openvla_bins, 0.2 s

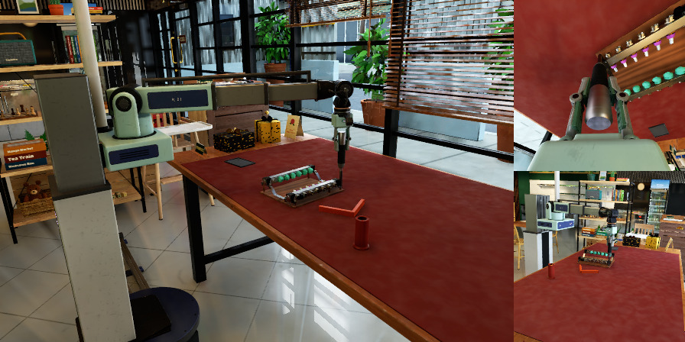R 338 -97 1555, 5 95 31, -99 9 -10, 29. Base. Camera 593, -4 -95 -31

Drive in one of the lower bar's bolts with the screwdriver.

128 128 128 128 128 128 1 128 128 128
